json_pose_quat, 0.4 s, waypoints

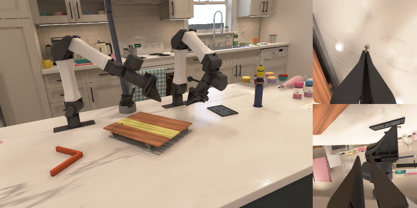R 267 83 120, 30 81 -50, -94 35 0, 14. L 248 252 63, -18 -53 -83, 11 83 -55, 2. Camera 1169 -317 412, -88 38 -30, 41 91 -7
{"right": {"position": [0.267, 0.083, 0.120], "rotation": [0.410, -0.494, 0.712, 0.284], "gripper": 0.014}, "left": {"position": [0.248, 0.252, 0.063], "rotation": [0.070, -0.078, -0.954, 0.282], "gripper": 0.002}}

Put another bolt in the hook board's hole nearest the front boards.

{"right": {"position": [0.267, 0.085, 0.118]}, "left": {"position": [0.251, 0.202, 0.081], "rotation": [0.164, 0.113, -0.930, 0.307], "gripper": 0.000}}
